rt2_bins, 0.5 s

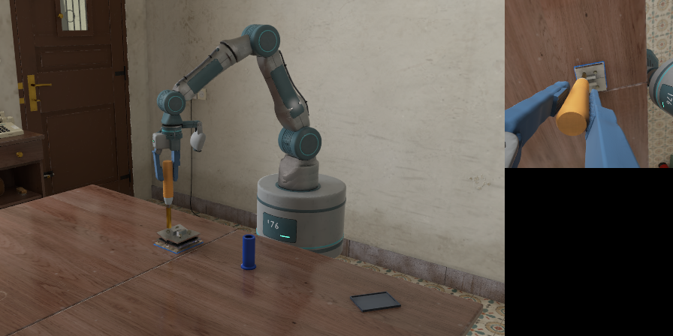R 487 -217 995, 1 0 -100, -85 52 -1, 32. Base. Camera 1752 979 1505, -79 -55 -27, -57 82 1

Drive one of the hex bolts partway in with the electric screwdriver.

0 128 128 124 128 128 128 255 128 128 128
